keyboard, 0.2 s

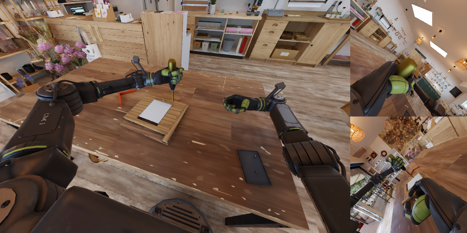R 235 364 387, -82 13 -56, -57 0 82, 6, tips 17 32 106, 18 62 108, 6 44 74, -10 40 66, -21 39 59. L 35 257 477, 79 -7 -61, -60 16 -79, 0, tips 36 -63 102, 20 -35 72, 5 -34 72, -9 -29 68, -21 -28 67. Base. Head 17 47. Camera 538, 0 73 68, 100 0 0

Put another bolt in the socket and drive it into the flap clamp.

L> a11 f14 w38 q8
